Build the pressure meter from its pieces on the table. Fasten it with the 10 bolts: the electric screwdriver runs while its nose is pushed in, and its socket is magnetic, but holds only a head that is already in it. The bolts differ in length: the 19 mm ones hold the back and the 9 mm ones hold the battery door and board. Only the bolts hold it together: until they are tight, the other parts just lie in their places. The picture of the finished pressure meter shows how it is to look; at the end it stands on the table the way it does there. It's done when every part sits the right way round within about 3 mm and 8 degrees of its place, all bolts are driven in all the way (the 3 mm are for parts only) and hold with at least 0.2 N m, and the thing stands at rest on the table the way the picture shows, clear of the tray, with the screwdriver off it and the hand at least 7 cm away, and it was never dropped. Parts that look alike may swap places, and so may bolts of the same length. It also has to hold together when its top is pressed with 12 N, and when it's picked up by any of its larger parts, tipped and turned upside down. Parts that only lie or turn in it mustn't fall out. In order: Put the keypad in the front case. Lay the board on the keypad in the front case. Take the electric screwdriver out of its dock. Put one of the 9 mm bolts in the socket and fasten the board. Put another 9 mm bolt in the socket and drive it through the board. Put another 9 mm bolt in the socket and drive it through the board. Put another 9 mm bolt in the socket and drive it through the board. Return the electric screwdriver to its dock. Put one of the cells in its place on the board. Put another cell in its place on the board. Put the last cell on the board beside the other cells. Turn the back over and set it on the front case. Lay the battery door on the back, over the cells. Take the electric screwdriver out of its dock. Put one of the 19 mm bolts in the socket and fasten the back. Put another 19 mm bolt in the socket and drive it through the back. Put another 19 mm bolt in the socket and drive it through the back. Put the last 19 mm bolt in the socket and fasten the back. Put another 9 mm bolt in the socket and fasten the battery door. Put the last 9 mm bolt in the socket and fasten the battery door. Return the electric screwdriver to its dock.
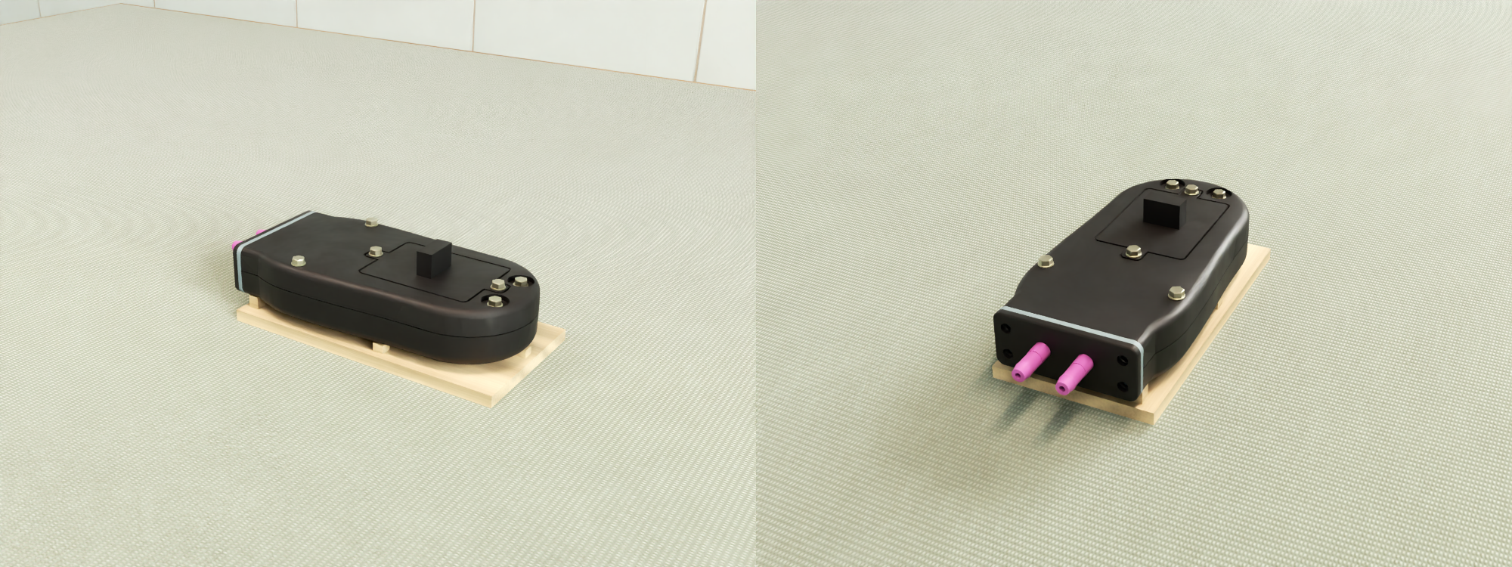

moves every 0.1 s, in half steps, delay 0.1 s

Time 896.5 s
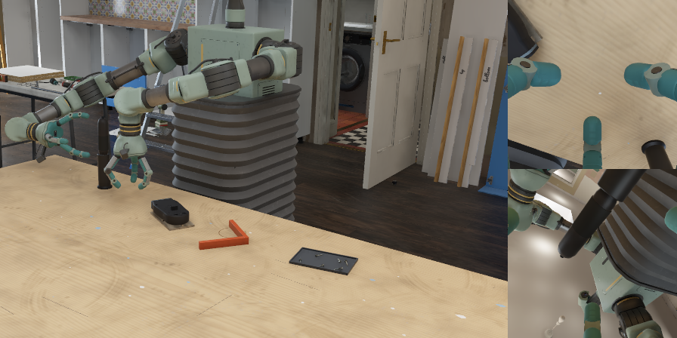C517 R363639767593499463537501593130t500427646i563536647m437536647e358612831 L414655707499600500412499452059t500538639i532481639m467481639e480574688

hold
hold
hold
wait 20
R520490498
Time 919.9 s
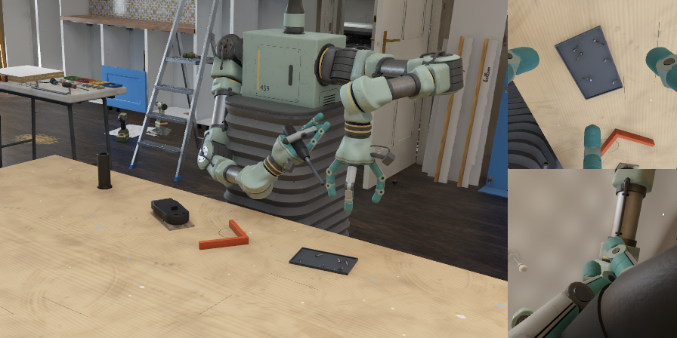C517 R543600680565425488565546561025t500527635i512512656m485509656e473646750 L559628612500600500471500404099t500558646i550471647m450471647e615561655

Rm505493498
Rm498496499
Rm504492497
Ri498494498m498496499
Rm504492497
Ri501496499m497496499
Rm497496498
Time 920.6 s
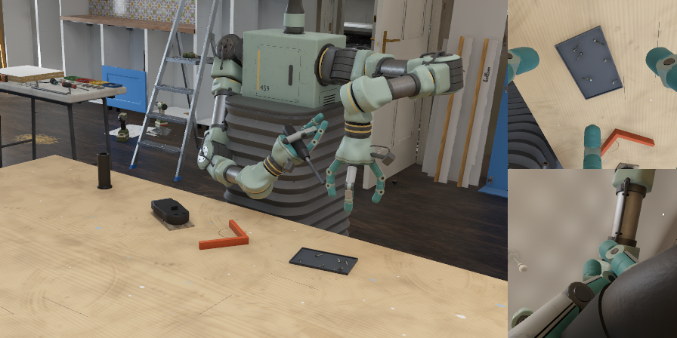C517 R543600680565425488565546561024t500527635i511511654m485509656e473646750 L559628612500600500471500404099t500558646i550471647m450471647e615561655

Ri501497500m496496498
Rm500494497
Rm496497499
Ri501497500m492500501
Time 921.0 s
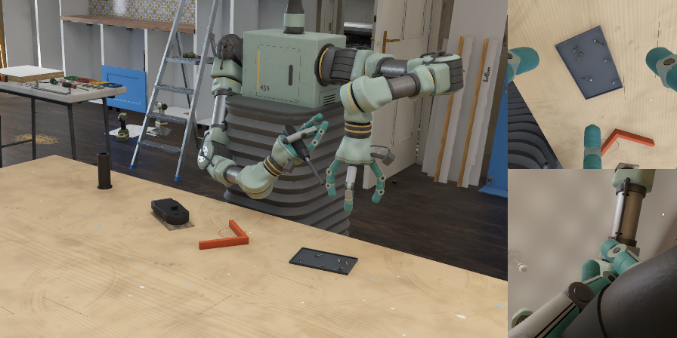C517 R543600680565425488565546561024t500527635i511511654m485507654e473646750 L559628612500600500471500404099t500558646i550471647m450471647e615561655

Rm497498500
Rm493500501
Rm501496500
Ri502497500
hold
Rm502496500
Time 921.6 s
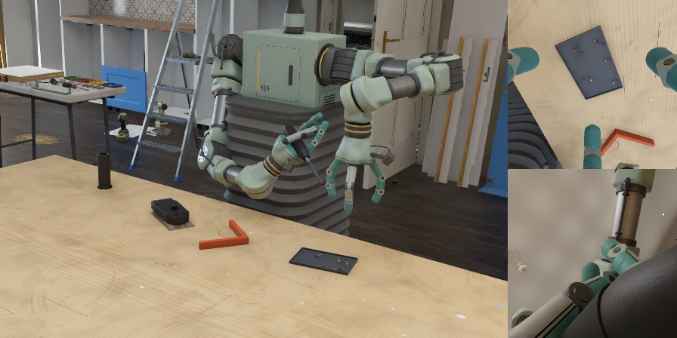C517 R543600680565425488565546561026t500528635i512512655m483508655e473646750 L559628612500600500471500404099t500558646i550471647m450471647e615561655

Ri500497500
hold
Rm500497500
Ri501497501m501497500
Rm503496499
Ri501497500
Ri502498500
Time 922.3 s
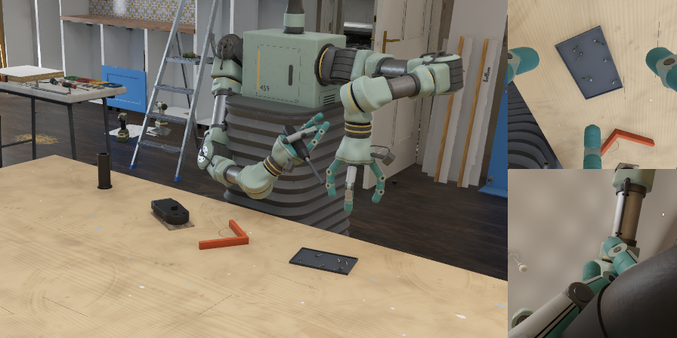C517 R543600680565425488565546561027t500528635i515513656m485509655e473646750 L559628612500600500471500404099t500558646i550471647m450471647e615561655

Rm502495499
Ri499496500m502495499
hold
L499500504500506500500t500497500i498501500m502501500
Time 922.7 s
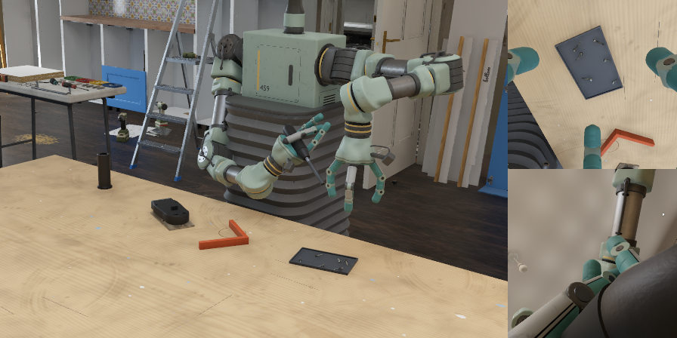C517 R543600680565425488565546561028t500528635i516514657m485508655e473646750 L559628612500600500471500404099t500558646i550471647m450471647e615561655

Ri499496499 L496506509500516498500t500493500i493504500m507504500
Ri498496499 L491518516502532498500i493504500m508504500
Ri499496499 L484530523503548495500t500494500i493504500m507504500
Ri497495499 L479542531507564495500t500496500i495503500m505503500e473502487
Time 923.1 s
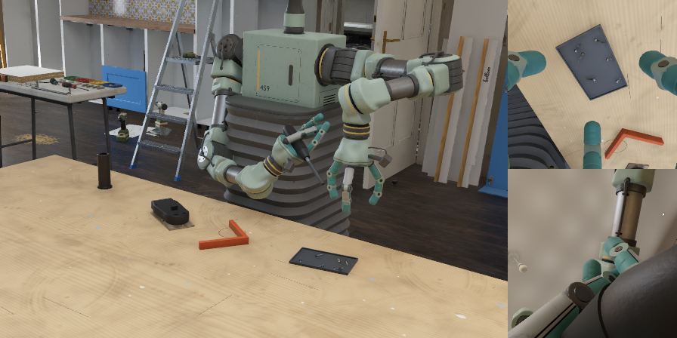C517 R543600680565425488565546561026t500528635i514513656m485508655e473646750 L558631614501600500459501409084t500551646i543475647m457475646e614561654

Ri497495499e501496494 L477550539509578494500t500493499i493504499m507504499
Rm501495500 L476556543509588494500t500493499
L476558545511592494500t500493499i494504499m507504499
L476560545511594496500t500493498i493504499m507504499
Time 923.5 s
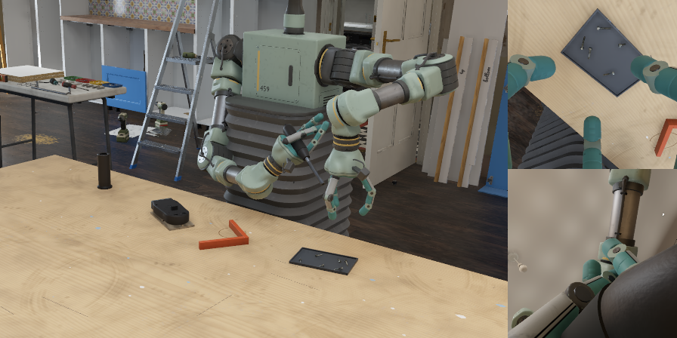C517 R543600680565425488565546561027t500528635i512512655m483510656e473646750 L554641620506600504421507439065t500542645i535480646m465480645e610561652

Rm501495499 L476560545514594497500t500494498
R500496502m503493499 L474560546516594499500
L474562546516594499500t500498499i498501499m502501499
Rm504493498 L476564545516592499500
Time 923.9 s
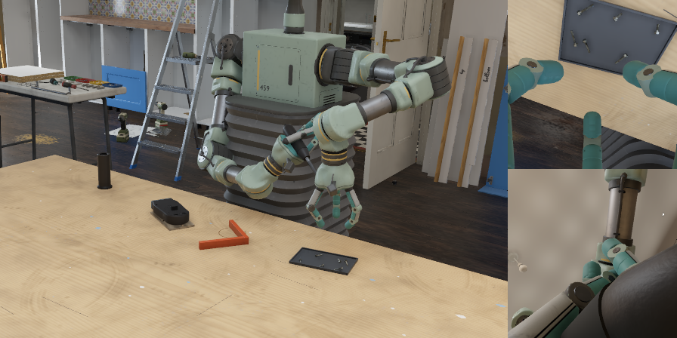C517 R543600680565425488565546561027t500528635i512512655m483510656e473646750 L551649626510599508403511479055t500537643i531482645m469482645e604564649

L476564545518592500500
Rm501495499 L477562541518586500500t500499499i499500499m501501499
Rm502494498 L481562536516574501500
L485560529513554502500
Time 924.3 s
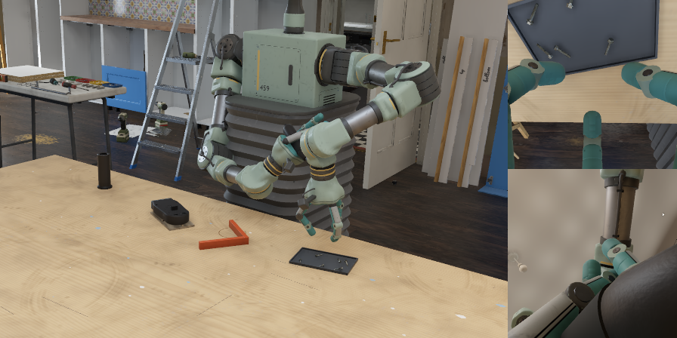C517 R543600680565425488565546561025t500528635i512512655m485508655e473646750 L547659632515598511404512525052t500535642i529483644m471483644e597567647

L492552520506532501500i500500499m500500499
Rm502494499 L496540511502516502500t500499498i499501498m501500498
Rm503494499
Ri500496499m502494499
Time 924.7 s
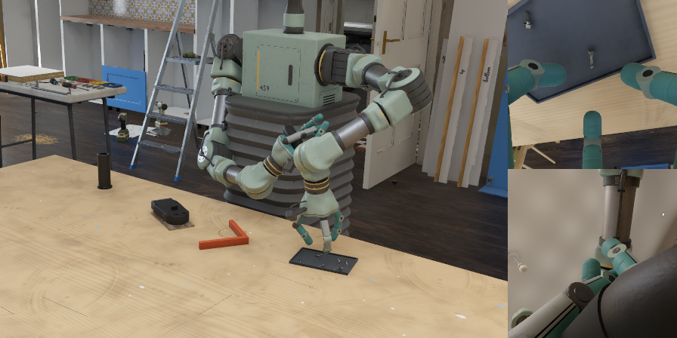C517 R543600680565425488565546561024t500528635i512512655m487507655e473646750 L546667634516598512409510539050t500534641i528484642m472484642e593571646

Rm500496500 L500500502m500500499
Ri500497500m499496500
Ri499496500m499496500 Li500500499
Ri500496500 Lt500499499
Ri500497500m500495499 Lm500500499
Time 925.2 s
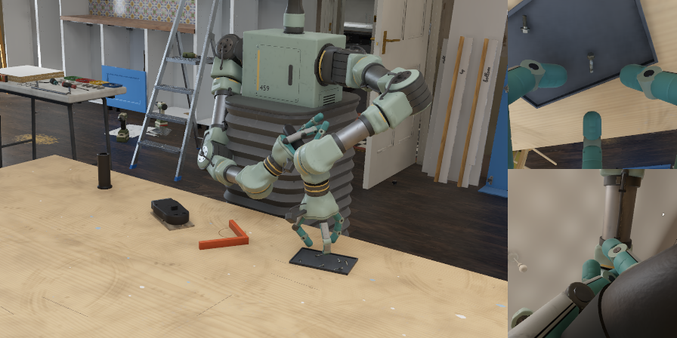C517 R543600680565425488565546561026t500528635i513513656m484508656e473646750 L546667634516598512409510540049t500533639i528484641m472484640e593571646

Rm502495499 Li500500499
Rm501495499
Ri500496499m501495499 Lt500500499m500500499
Ri500496499m502495499 Li499500499m501501499
Ri500496499 Lt500499499
Ri500496500 Lt500499499i499501499m501501499
Ri499496499 Lt500499499i500501499m501500499
Li500501499m501500499
Ri500496500m502495498 L500504502t500497498i496502497m504502497
L500516502t500496497i495503496m505503496
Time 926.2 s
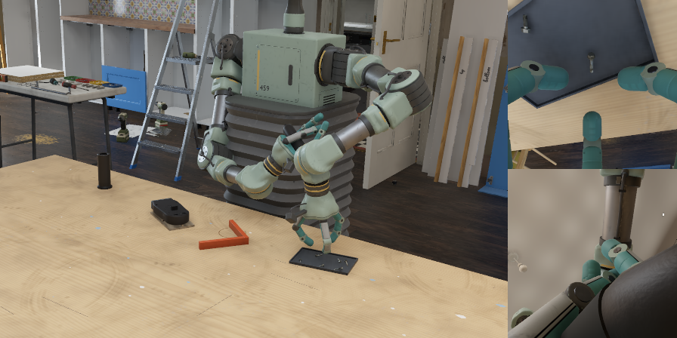C517 R543600680565425488565546561025t500528635i511512654m484508656e473646750 L546667634516598512409510539045t500532637i526485638m474485638e593571646

L502526502t500496497i495503496
L502532502500498500500t500494496i492505492m508505492
Rm500496500 L502530502t500492495
L500524502t500489496i491505495m509505495
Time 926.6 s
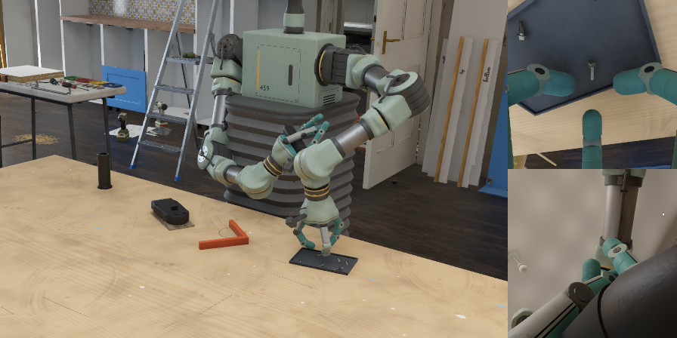C517 R543600680565425488565546561024t500528634i513513655m486507654e473646750 L547672634516598512409510539029t500525632i518490631m482489631e592574645

L499516504i495503498m505503498
Rm502495499
Lt500497500i498501500m502502500
Rm501496499 Li497501500m503502500
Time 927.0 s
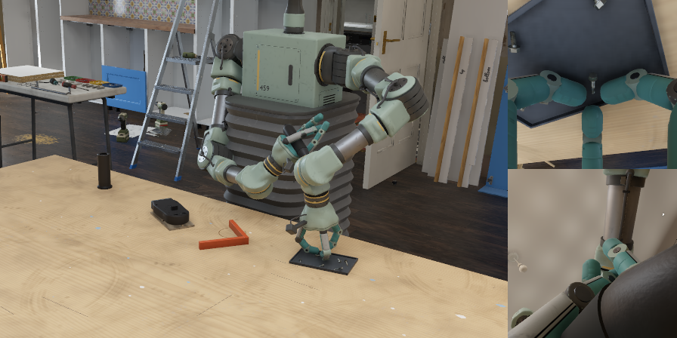C517 R543600680565425488565546561025t500528635i513513655m486507655e473646750 L547674634516598512408510539013t500516629i512493628m488493628e591575645

L500498502t500499501i499500502m501500502
Lt500497500i497501500m503501500
Rm500496500 Lt500496499i497502499m503502499
Lt500496499i496502499m504502499
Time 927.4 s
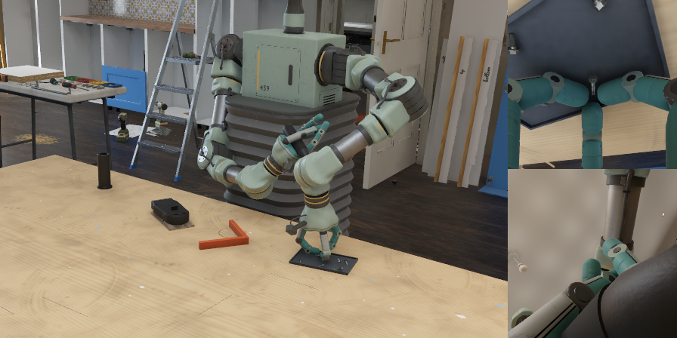C517 R543600680565425488565546561025t500528635i513513655m486507655e473646750 L547675634516598512408510539006t500512630i509494629m491495628e591576645

Lt500497499i497502499m503502499
Rm501496500 Lt500497500i497502500m503502500
Li497502499
Rm501496499 Lt500497500i497502499m503501499
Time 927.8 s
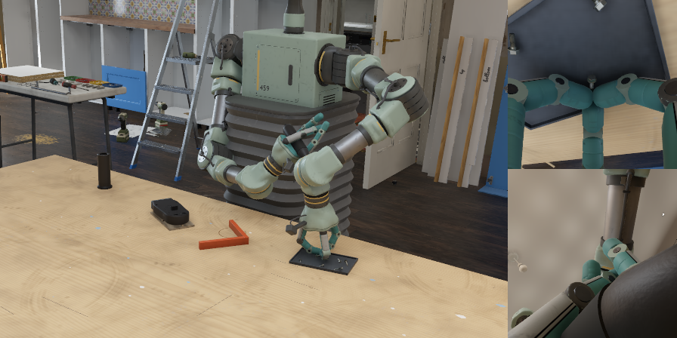C517 R543600680565425488565546561027t500528635i513513655m483509656e473646750 L546675634516598512408510539001t500509630i507496629m493497629e591576645

Rm504494498 Lt500497499i496502498m504501498
Rm507492497 Lt500497499i497502499
Rm502494498 Lt500497499
Li497502499m504502498
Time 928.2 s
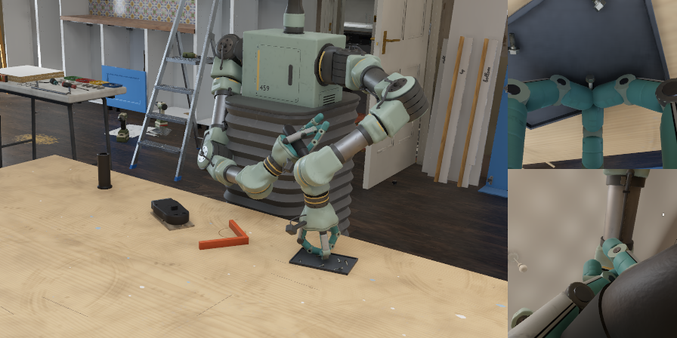C517 R543600680565425488565546561025t500528635i513512655m486508656e473646750 L546675634516598512408510539000t500508630i506496629m493496629e591576645

hold
Lt500496498i496503498
Rm499495498 Lm505502498
hold
Ri499495499m499494498
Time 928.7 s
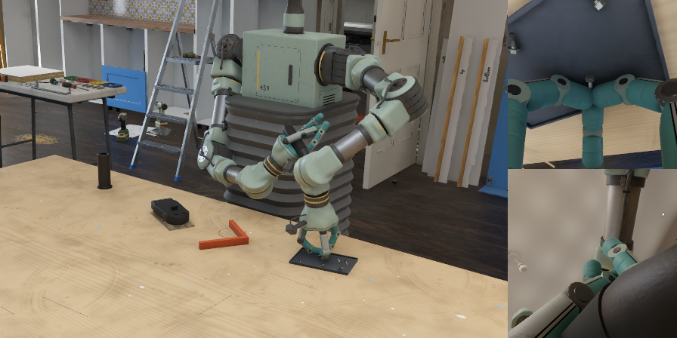C517 R543600680565425488565546561025t500528635i513512655m486508655e473646750 L546674634516598512408510539000t500508631i506496629m494497630e591575645

Rm498495498
Rm500495498
Rm499496499
Rm498497500 L500496502
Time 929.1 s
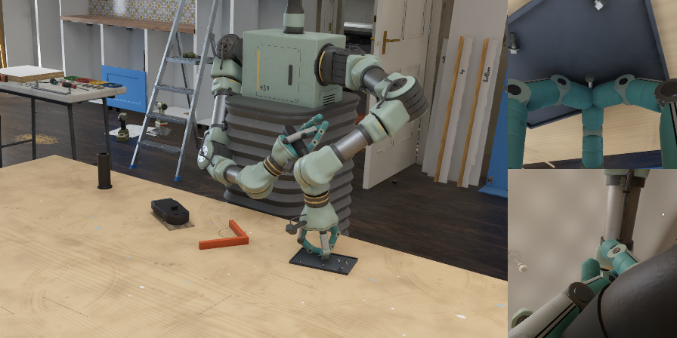C517 R543600680565425488565546561022t500528634i511511655m487505653e473646750 L546674634516598512408510539000t500508631i506496629m494497630e591575645

Ri501497500m497498501 L500494502
hold
Ri502497500m498498501 Lt500496498i495503498m505503497
Rm499497500
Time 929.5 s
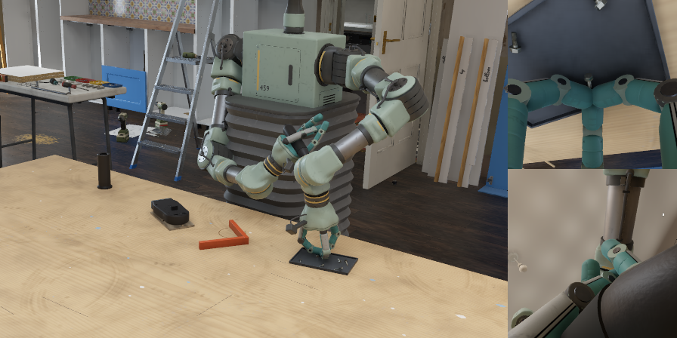C517 R543600680565425488565546561024t500528634i512512655m486507654e473646750 L547674634516598512408510539000t500508631i506496630m494497630e592575645

Rm499498501 L499494504i495503497
Rm500497500 Lt500495498
Ri500496500m501497500 L500492502m506503496
Rm500497500 L500496502
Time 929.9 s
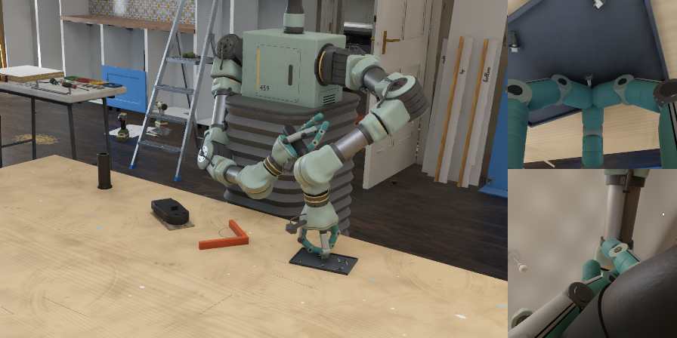C517 R543600680565425488565546561025t500528634i513512655m485508655e473646750 L547674634516598512408510539000t500507631i506496630m494497631e592575645

Lt500495497i494504496
Ri501496500m499497500
hold
Rm500496500
hold
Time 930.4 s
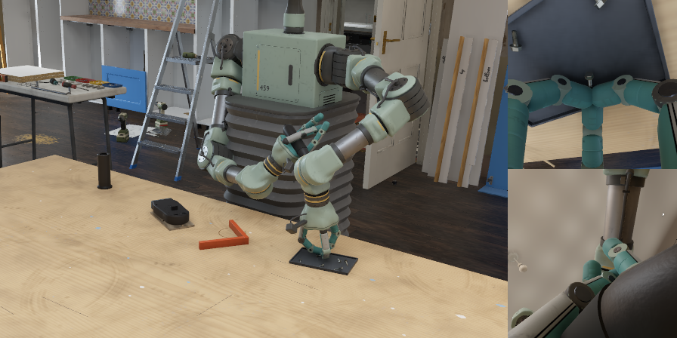C517 R543600680565425488565546561027t500528634i513512655m483509656e473646750 L547674634516598512408510539000t500507632i506496631m494496631e592575645

hold
Ri500496500m499496500
Rm500495499
Ri499496499m502494499 L499496504
